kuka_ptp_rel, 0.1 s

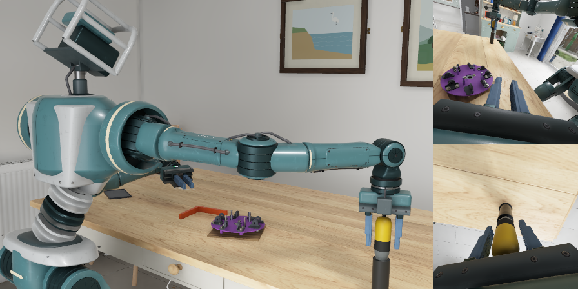R joints 68 79 -64 47 -95 90 -57, 365 -710 148, 1 1 -100, 41 -91 0, 51. L joints 38 16 -22 69 104 -98 99, 473 54 146, -34 -92 -22, -94 34 0, 18. Torso joints 361. Base. Camera -736 -1209 543, 72 67 -14, 68 -73 0

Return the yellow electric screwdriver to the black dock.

R: GRIP(59.9)
